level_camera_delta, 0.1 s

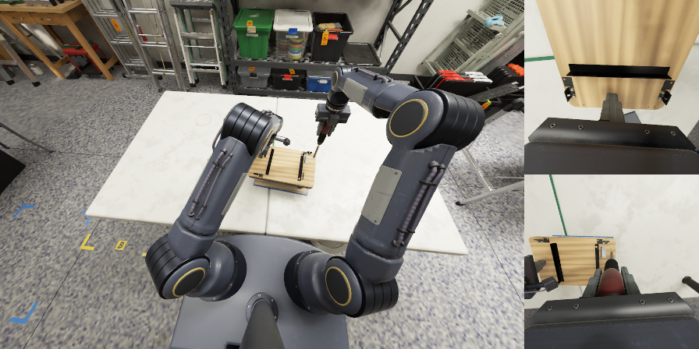R 252 519 520, 0 100 1, 99 0 -10, 34. L -7 680 528, -20 98 6, -27 0 -96, 0. Base. Camera 798, 0 85 52, 100 0 0

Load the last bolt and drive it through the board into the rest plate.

R500499500500500500466 B500500500
